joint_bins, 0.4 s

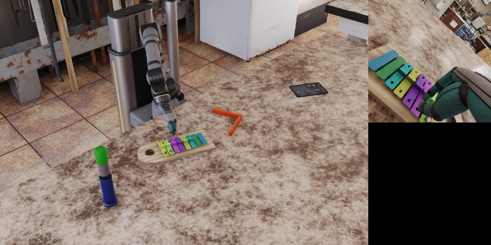R joints 7 -19 -29 121 2 40 -15, 367 -205 53, 3 3 -100, 92 -40 1, 0, tips 13 30 104, 13 49 106, 5 37 60. Torso joints 261. Base. Camera 1343 -957 967, -63 52 -58, 66 75 -3

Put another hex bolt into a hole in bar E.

127 129 127 131 129 123 126 0 128 128 128 128 128 128 128 128 128 128 128 128 128
